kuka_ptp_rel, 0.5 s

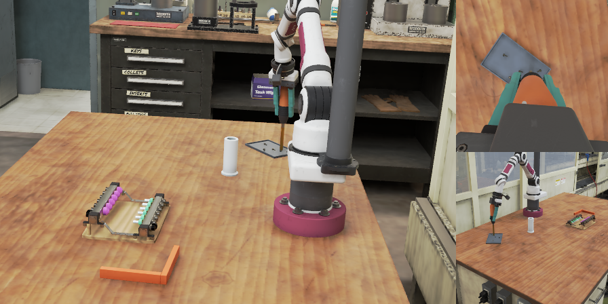R joints 81 41 84 -25 49 24, 52 -522 131, -10 -26 -96, -94 34 0, 32. Camera 150 1472 652, 3 -95 -31, -100 -5 5

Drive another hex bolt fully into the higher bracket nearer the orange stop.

PTP_REL {A1 0.91, A2 2.91, A3 -5.01, A4 4.42, A5 0.64, A6 -14.99}
GRIP(0.0)
